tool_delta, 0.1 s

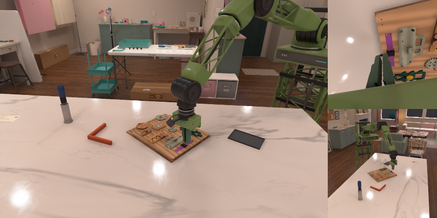R 100 543 744, 7 100 -3, -75 7 66, 6. Base. Camera 593, 0 45 89, 100 0 0

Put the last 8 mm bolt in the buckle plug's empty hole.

R526522511497513501494 B500500500
